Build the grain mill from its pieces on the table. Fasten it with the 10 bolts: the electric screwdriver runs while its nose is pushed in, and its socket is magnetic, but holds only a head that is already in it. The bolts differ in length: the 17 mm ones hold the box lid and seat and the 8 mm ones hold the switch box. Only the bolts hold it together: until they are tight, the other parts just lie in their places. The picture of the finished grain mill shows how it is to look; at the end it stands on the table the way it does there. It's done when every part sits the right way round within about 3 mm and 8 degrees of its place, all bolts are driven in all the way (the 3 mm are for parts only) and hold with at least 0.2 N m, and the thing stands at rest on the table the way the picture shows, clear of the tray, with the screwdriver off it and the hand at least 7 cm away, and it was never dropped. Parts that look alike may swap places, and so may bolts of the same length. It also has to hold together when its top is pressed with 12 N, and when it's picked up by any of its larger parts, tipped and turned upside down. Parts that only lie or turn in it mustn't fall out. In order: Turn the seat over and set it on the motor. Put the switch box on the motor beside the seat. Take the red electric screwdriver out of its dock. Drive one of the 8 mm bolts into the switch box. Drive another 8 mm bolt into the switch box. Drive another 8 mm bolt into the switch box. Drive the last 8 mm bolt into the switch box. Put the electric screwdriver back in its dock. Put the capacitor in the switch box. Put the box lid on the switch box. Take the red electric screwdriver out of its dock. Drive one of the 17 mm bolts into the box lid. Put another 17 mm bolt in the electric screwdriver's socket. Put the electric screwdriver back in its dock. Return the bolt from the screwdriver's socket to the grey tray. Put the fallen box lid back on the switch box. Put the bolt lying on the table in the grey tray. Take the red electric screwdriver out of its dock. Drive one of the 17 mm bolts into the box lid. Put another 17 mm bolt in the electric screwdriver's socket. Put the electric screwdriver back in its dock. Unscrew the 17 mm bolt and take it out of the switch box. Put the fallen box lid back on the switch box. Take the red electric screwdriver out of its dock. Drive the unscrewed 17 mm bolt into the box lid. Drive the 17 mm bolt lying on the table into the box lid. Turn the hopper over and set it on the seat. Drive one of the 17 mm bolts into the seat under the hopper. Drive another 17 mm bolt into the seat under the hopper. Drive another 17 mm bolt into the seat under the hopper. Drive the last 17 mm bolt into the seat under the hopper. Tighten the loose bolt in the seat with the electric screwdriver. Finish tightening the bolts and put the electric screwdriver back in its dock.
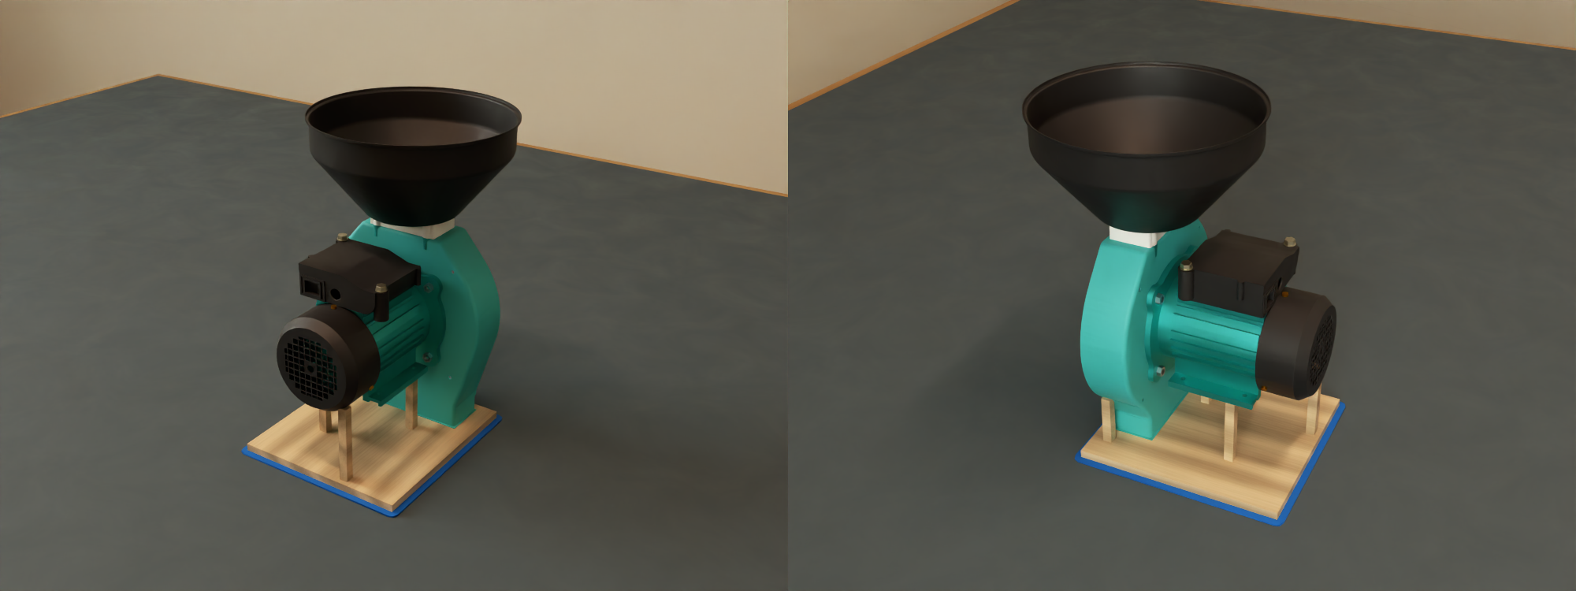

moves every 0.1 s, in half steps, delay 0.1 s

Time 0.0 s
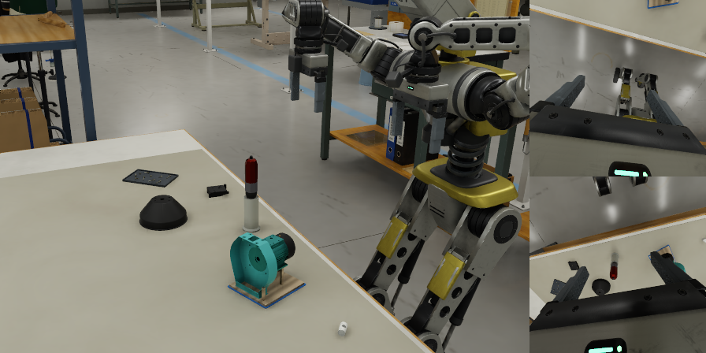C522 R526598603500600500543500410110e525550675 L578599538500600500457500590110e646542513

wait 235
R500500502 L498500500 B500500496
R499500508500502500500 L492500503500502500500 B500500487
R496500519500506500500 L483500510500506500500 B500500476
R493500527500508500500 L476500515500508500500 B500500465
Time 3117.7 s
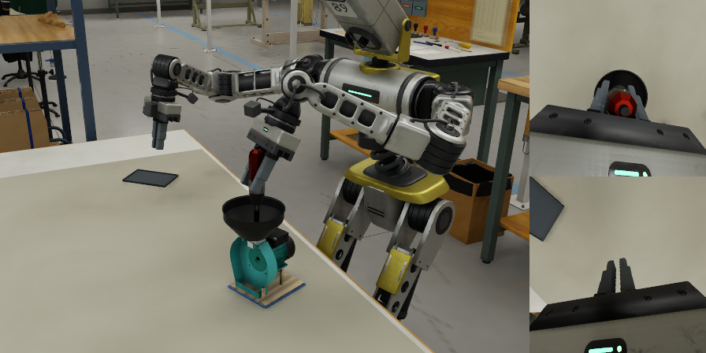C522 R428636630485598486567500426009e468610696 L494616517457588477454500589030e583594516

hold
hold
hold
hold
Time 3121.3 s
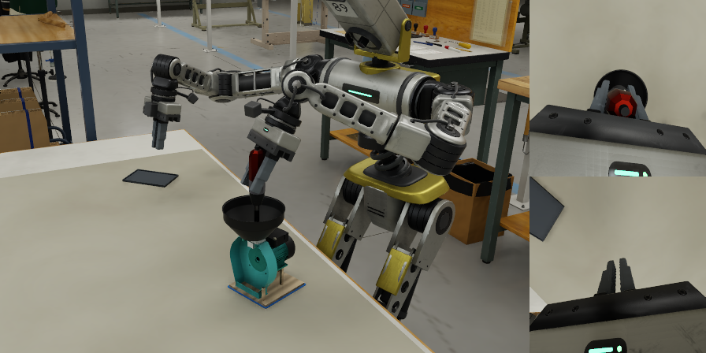C522 R428636630485598486567500426009e468610696 L494617517457587477454501589030e583594516

L500514500500500500500
hold
hold
L498510500
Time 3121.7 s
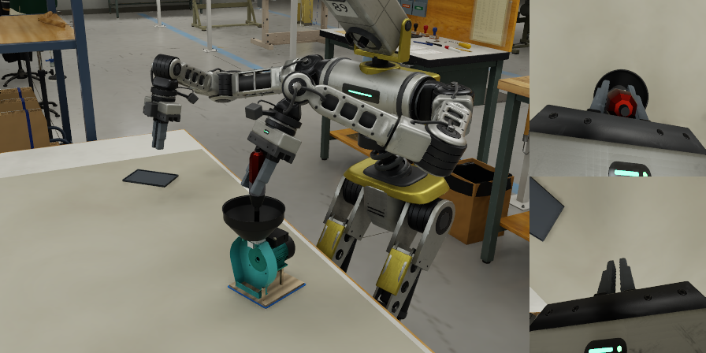C522 R428636630485598486567500426009e468610696 L494617517457587476452500588030e583595516

hold
hold
hold
hold
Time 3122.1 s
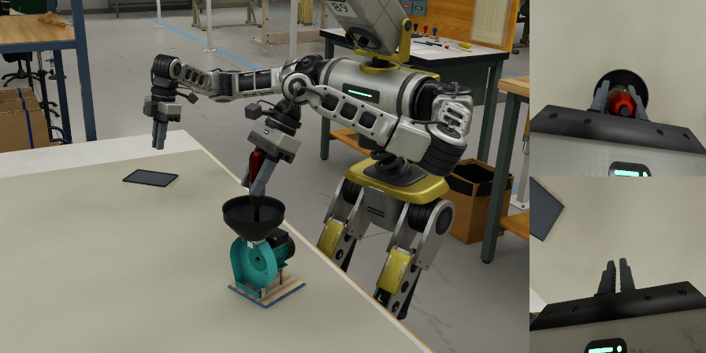C522 R428636630485598486567500426009e468610696 L494617517457587477454501589030e583595516

hold
hold
hold
hold
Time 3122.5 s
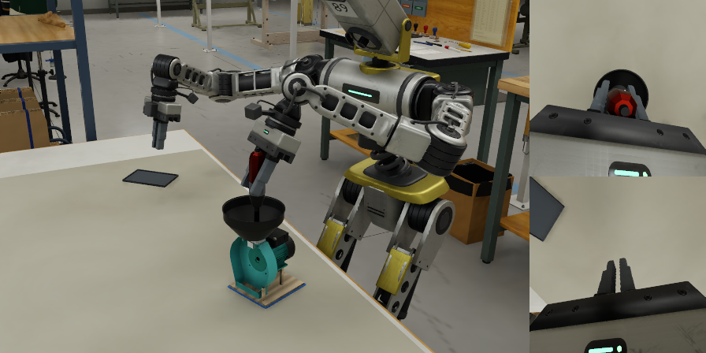C522 R428636630485598486567500426009e468610696 L494617517457587477454501589030e583595516

hold
hold
hold
hold
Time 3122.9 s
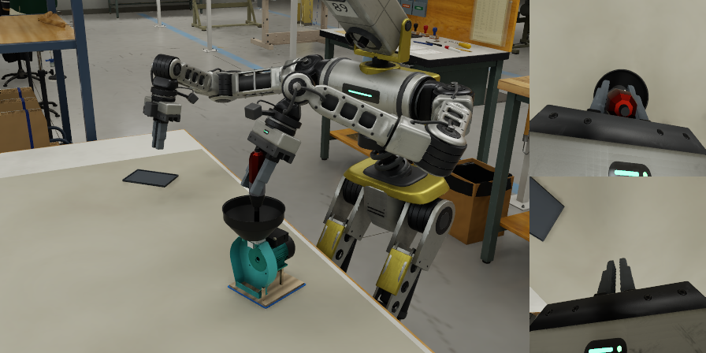C522 R428636630485598486567500426009e468610696 L494617517457587477454501589030e583595516

hold
hold
hold
hold
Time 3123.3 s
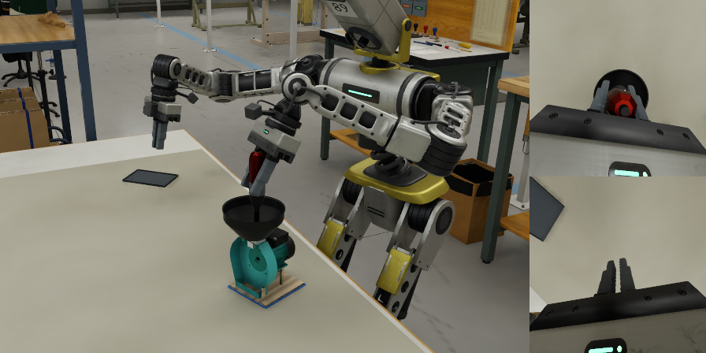C522 R428636630485598486567500426009e468610696 L494617517457587477454501589030e583595516

hold
hold
hold
hold
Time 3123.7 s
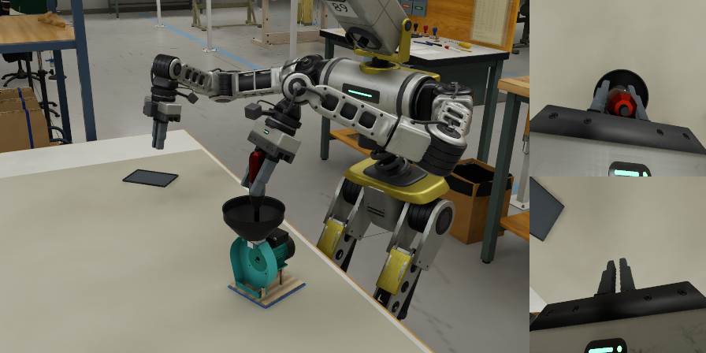C522 R428636630485598486567500426009e468610696 L494617517457587477454501589030e583595516

hold
hold
hold
hold
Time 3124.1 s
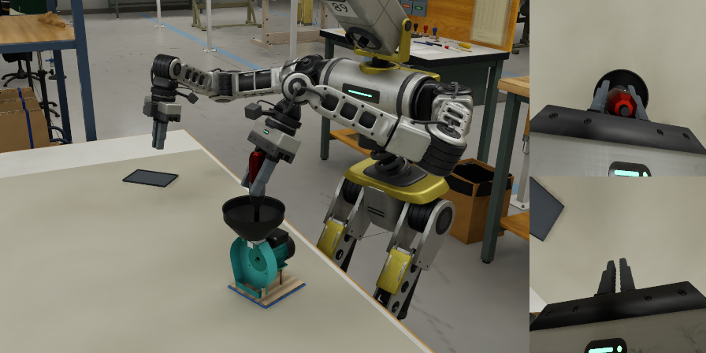C522 R428636630485598486567500426009e468610696 L494617517457587477454501589030e583595516

hold
hold
hold
hold
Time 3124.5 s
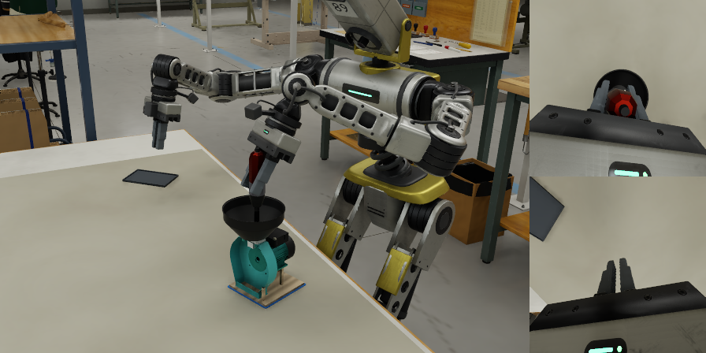C522 R428636630485598486567500426009e468610696 L494617517457587477454501589030e583595516

hold
hold
hold
hold
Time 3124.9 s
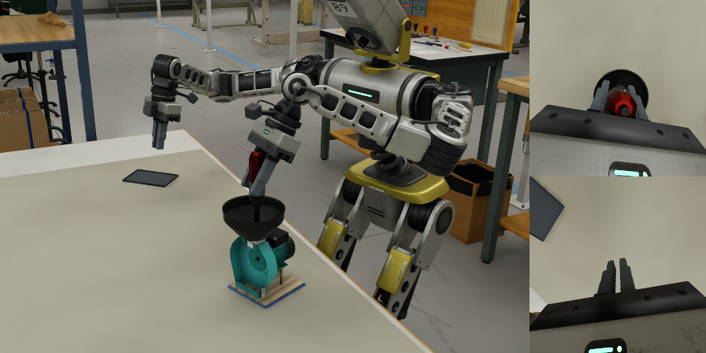C522 R428636630485598486567500426009e468610696 L494617517457587477454501589030e583595516

hold
hold
hold
hold
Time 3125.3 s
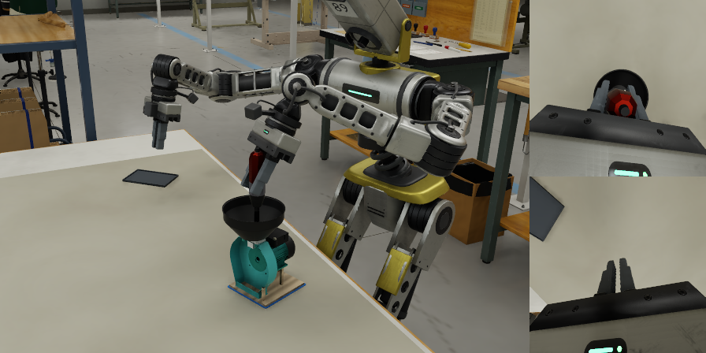C522 R428636630485598486567500426009e468610696 L494617517457587477454501589030e583595516

hold
hold
hold
hold
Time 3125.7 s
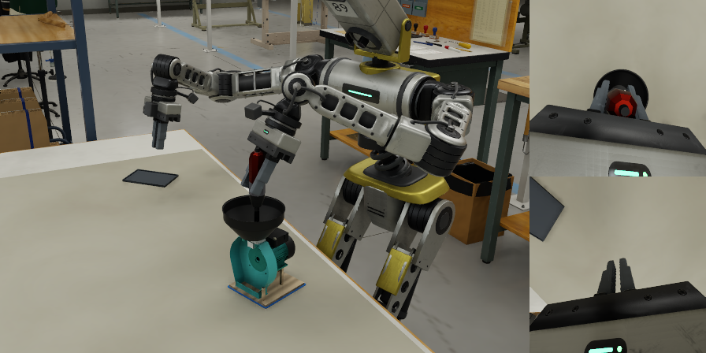C522 R428636630485598486567500426009e468610696 L494617517457587477454501589030e583595516

hold
hold
hold
hold
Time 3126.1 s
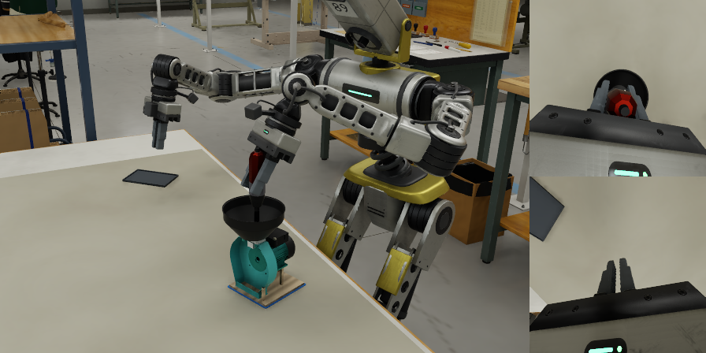C522 R428636630485598486567500426009e468610696 L494617517457587477454501589030e583595516

hold
hold
hold
hold
